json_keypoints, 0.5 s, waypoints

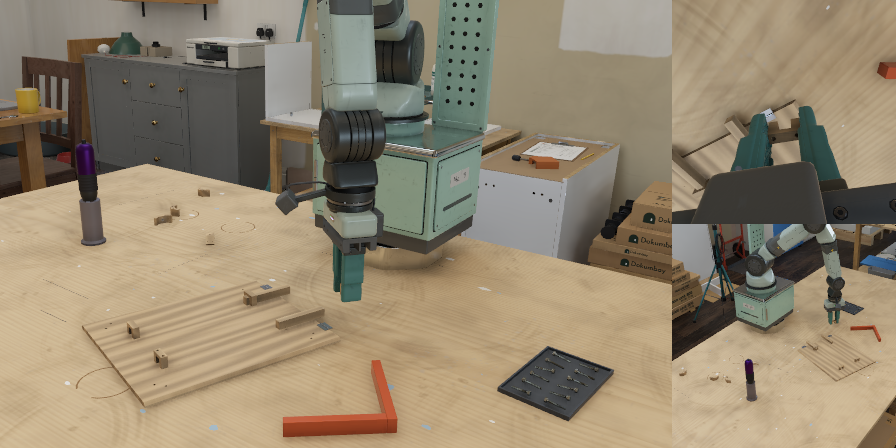R 346 124 81, 0 0 -100, 61 79 0, 25. Camera 1094 613 485, -78 -53 -33, -57 82 2
{"arm": {"points": [345.9, 124.4, 201.0, 332.0, 106.4, 81.0, 359.6, 142.2, 80.9]}}

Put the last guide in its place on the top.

{"arm": {"points": [381.8, 44.5, 177.6, 375.0, 25.4, 57.8, 388.8, 62.0, 57.5]}}
